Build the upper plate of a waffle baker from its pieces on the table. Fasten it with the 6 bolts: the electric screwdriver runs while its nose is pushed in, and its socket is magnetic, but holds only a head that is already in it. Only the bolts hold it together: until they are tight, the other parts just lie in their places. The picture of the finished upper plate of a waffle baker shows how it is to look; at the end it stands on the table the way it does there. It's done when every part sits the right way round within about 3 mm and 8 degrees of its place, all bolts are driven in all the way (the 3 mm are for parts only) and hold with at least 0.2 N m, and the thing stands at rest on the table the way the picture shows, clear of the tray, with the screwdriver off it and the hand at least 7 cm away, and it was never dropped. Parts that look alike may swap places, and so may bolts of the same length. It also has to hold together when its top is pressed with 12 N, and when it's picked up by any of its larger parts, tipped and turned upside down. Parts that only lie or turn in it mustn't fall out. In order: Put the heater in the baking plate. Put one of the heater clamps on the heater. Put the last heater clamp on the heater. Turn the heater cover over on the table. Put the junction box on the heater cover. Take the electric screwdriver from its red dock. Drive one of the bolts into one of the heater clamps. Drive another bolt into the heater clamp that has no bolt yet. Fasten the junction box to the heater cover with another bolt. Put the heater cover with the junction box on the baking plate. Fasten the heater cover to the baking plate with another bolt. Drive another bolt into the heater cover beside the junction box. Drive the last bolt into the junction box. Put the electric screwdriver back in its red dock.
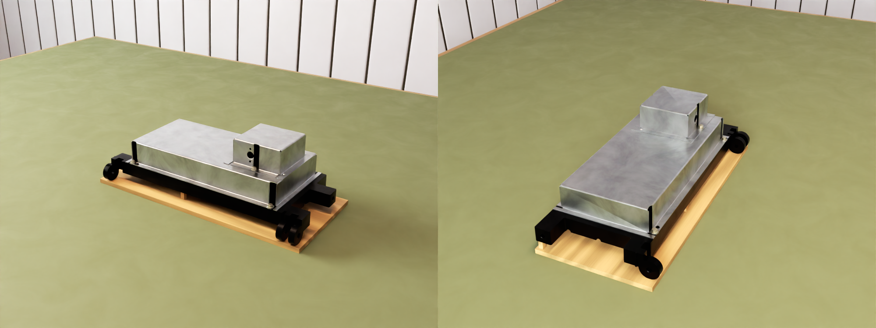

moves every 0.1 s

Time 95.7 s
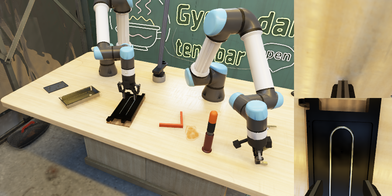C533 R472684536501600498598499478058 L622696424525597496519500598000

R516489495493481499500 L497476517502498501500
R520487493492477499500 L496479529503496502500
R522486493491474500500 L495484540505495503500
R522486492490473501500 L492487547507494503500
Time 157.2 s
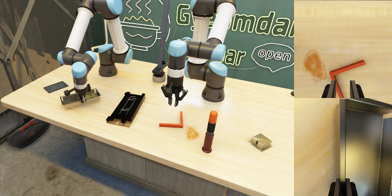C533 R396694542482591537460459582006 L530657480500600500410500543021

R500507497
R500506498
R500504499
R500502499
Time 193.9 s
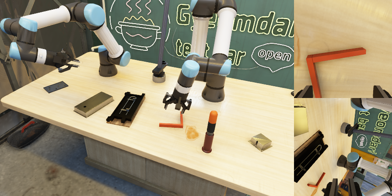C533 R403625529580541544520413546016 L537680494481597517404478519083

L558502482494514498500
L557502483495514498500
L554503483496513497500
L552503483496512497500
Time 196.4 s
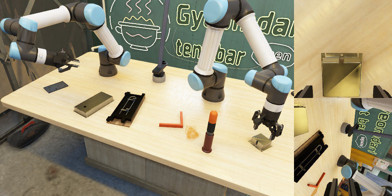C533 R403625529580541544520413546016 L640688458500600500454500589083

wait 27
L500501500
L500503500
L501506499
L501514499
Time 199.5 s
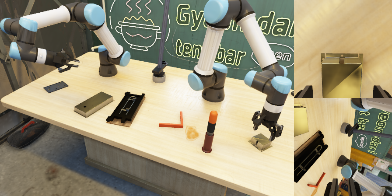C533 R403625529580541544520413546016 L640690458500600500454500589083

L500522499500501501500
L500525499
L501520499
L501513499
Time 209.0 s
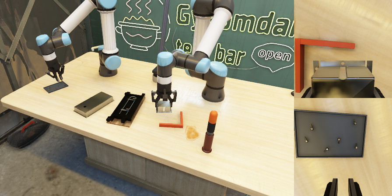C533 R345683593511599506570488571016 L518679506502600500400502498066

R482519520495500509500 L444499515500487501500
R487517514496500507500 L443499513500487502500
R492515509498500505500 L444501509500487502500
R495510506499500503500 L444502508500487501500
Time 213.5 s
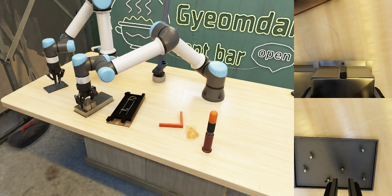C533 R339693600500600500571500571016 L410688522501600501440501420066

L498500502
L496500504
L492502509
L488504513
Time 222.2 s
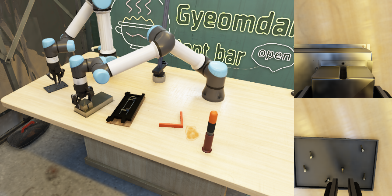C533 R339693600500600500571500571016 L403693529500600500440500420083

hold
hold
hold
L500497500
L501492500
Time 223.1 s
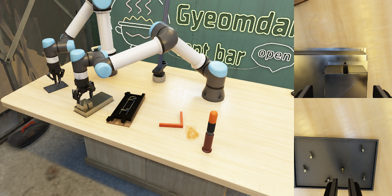C533 R339693600500600500571500571016 L408683527500600500440500420082

L535481483
L540485480
L543486478500500499480
L543487478500501499500
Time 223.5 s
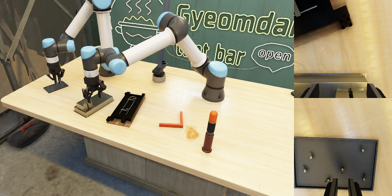C533 R339693600500600500571500571016 L425676518500600500440500420060

L543488478
L543487478
L543487479
L545487479
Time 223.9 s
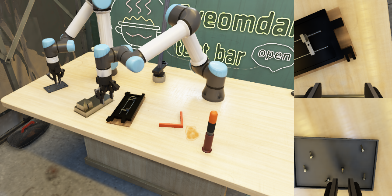C533 R339693600500600500571500571016 L444671509499600500439500421062

L544488480500501499500
L546488478
L546489478
L545489479
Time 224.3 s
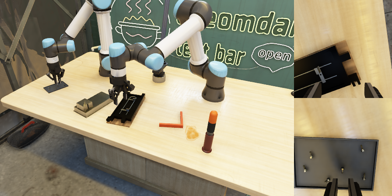C533 R339693600500600500571500571016 L464666499499600500438500421062

L543488479
L544487478
L544488479500501499500
L547487477
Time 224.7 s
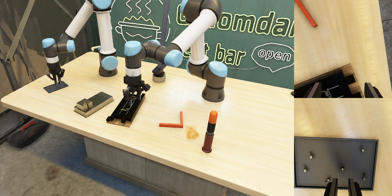C533 R339693600500600500571500571016 L484660490499600500438500422062

L546488478
L543488480
L541488482
L543488481500501499500
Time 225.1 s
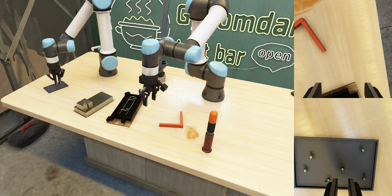C533 R339693600500600500571500571016 L503655481499600500437500422062

L542488480
L542488480
L542489481
L544489481
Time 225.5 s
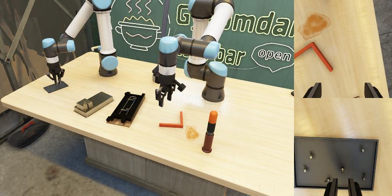C533 R339693600500600500571500571016 L522650473500600501437500422062

L543489480
L541490478500501499500
L541491478
L542490478
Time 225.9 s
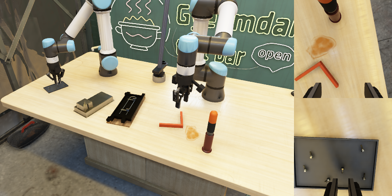C533 R339693600500600500571500571016 L540646463500600501436500423062

L543488479
L543487480
L544487480
L545488480500501499500
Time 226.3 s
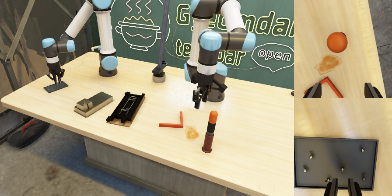C533 R339693600500600500571500571016 L559640455500600501436500423062

L538492481
L530497483
L518501489
L508502494
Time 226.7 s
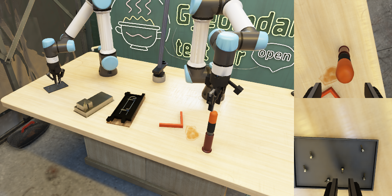C533 R339693600500600500571500571016 L570639449500600501435500424062

L502502497
hold
hold
L500500500
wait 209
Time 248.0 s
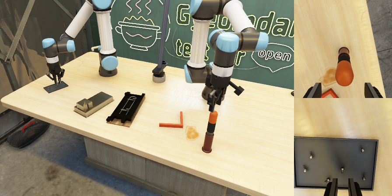C533 R339693600500600500571500571016 L571639448500600501436501424062

R500500500500500500495 L500501500
R500502500 L500503499
R500506500500501500500 L501510499
R500512499500502500500 L502522499
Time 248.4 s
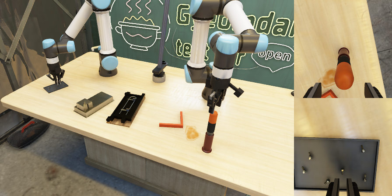C533 R339694600500600500571500570011 L571643448500600501436501424062

R500515498500503500500 L502530499
R500512499 L500531500
R500507500 L499525500
R500505501 L500519500
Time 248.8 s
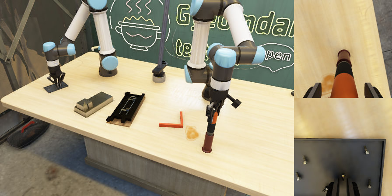C533 R339699600500600500573500568011 L571655448500600501436501424062

R501503501 L500511500
R500502500 L500505500
R499502500
L500500500
hold
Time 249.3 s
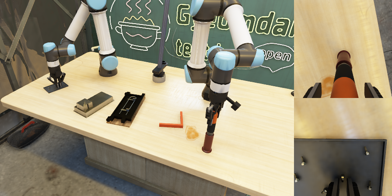C533 R339700600500600500573500568011 L571657448500600501436501424062

R499502500500500500495 L500500500500500500460
R499502500500500500495 L500500500500500500460
R499502500500500500494 L500500500500500500460
L500500500500500500490
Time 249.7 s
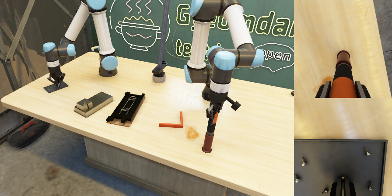C533 R339700600500600500573500568002 L571657447500600500436500424035

L500500501500500500490
L500500501500500500490
hold
hold
L500500500
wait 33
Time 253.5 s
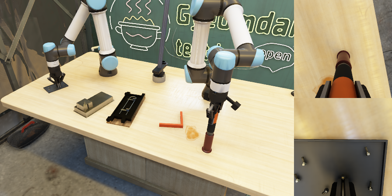C533 R338700600500600500573500568002 L571657448500600500436500424035

hold
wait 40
R501500500 L500499500
R501498500 L501496500
R504492499500502499500 L501485500
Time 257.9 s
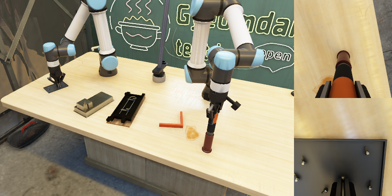C533 R339699600500600500573500568002 L571657448500600500436500424035

R508486497500506497500 L501472500
R519485492500513493500 L500461498
R532486487500521488500 L500456497
R540489484502527485500 L499455498
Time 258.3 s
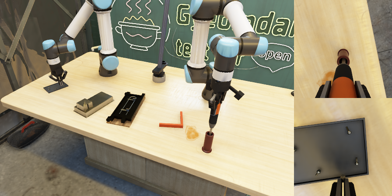C533 R347694597510600499584492554002 L572642447500600500436500424035

R545490482504530482500 L497454500
R547491481507532481500 L492460508500502500500
R547491480509533480500 L486469516501504500500
R550492482512533478500 L477481525500506500500
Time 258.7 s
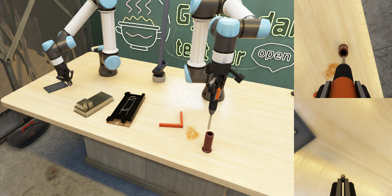C533 R367690589534594498594466508002 L568625450500600500433500425035

R554492484515534477500 L469490532500508500500
R557491488519533476500 L466495535500509500500
R561491492522532475500 L465496536500509501500
R560492495523530476500 L467497536500509501500
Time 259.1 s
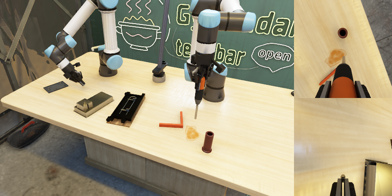C533 R391686583562578497569444453002 L554622465501600500424500435035

R561492497524529476500 L466497537501510501500
R559491498526527475500 L465497538501510500500
R555490499527523476500 L467497537500509500500
R551490501528520477500 L467497537500509501500
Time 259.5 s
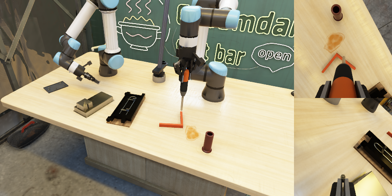C533 R417682582584555494523455414002 L539622482501600500416501446035

R548492504527517478500 L466498536501509501500
R546493504526514479500 L465498536501509501500
R543493504525511481500 L465498536500509501500
R531495503518507486500 L465497536500509501500
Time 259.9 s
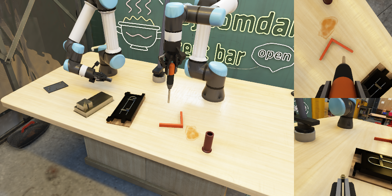C533 R437679584595531492495490401002 L525621498501600500409500458035

R517498503510504492500 L464498536501509500500
R507499502505502496500 L464498536501509500500
L465498536500509501500
L465499537500509501500
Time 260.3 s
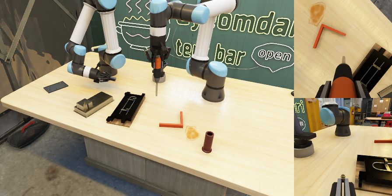C533 R442678585597525491491500400002 L509620514501600500404501471035

L466500537501509501500
L465498539501510501500
L466497538501509501500
L467497537500509500500
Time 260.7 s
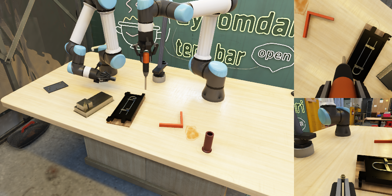C533 R442678585597524491491500400002 L494620531501600500401501485035

L466498537501509500500
L465499536501509501500
L464500535501509501500
L463500536500509501500
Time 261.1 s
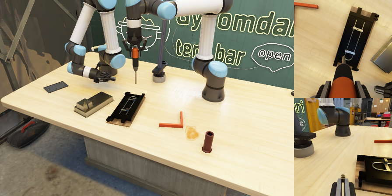C533 R442678585597525491491500400002 L479620547501600500400501499035

L464499537500509501500
L466498537501509501500
L466498537501510500500
L465499536500510500500
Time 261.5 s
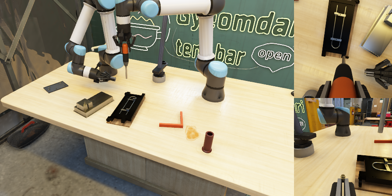C533 R442678585597525491491500400002 L464620563501600500401501513035

L464500535500509500500
L465501532501508501500
L466502531501509501500
L473503526501507501500
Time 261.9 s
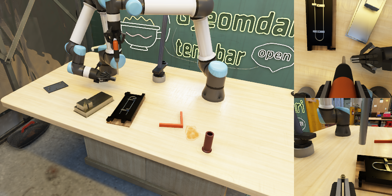C533 R442678585597525491491500400002 L451620576501600500403501525035

L482503520500505500500
L491502512500503500500
L497501505
hold
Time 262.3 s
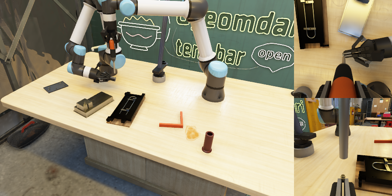C533 R441678585597524491491500400002 L444622584501600500405501531035

hold
hold
L500499500
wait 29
L500501500
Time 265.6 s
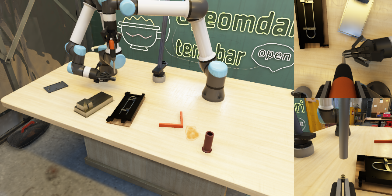C533 R442678585597524491491500400002 L444622584501600500405501531035

L500504500
L501510500
L503515500
L503516500
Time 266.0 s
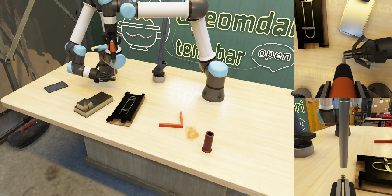C533 R442678585597524491491500400002 L444625584501600500405501531035

L501509501
L501504501
hold
hold
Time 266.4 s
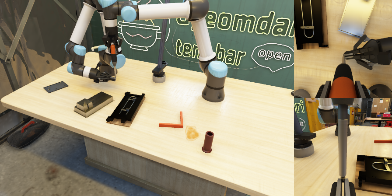C533 R442678585597524491491500400002 L445629584501600500405501531035

hold
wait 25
L500499499
L500500499500505500500
L500500500500511501500
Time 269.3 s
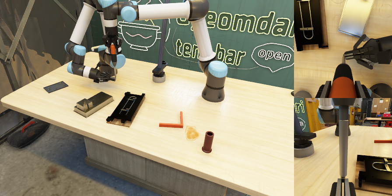C533 R442678585597524491491500400002 L445629584501600500407501536035

L500500500500514501500
L500500501500515500500
L500500501500515500500
L499500500500515500500
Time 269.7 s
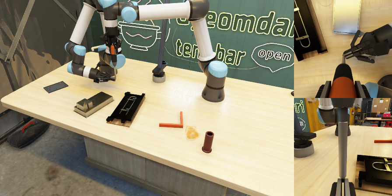C533 R442678585597524491491500400002 L445630584500600499417500556035

L499500499500514500500
L499500499500514500500
L500500500500515501500
L500500500500515501500
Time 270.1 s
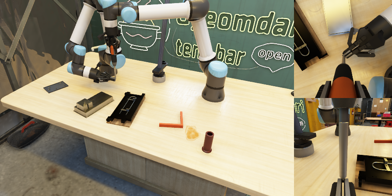C533 R441678585597525491491500400002 L445630584500600500432500573035

L500500500500515500500
L500500500500514500500
L500500501500510501500
hold
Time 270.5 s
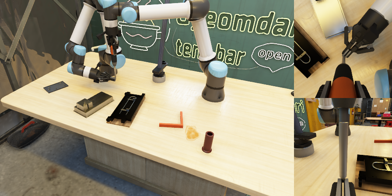C533 R441678585597525491491500400001 L445630584500600499446500584035

hold
L500499500
hold
hold
hold
hold
hold
hold
L500500500
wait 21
L500499500500501500500
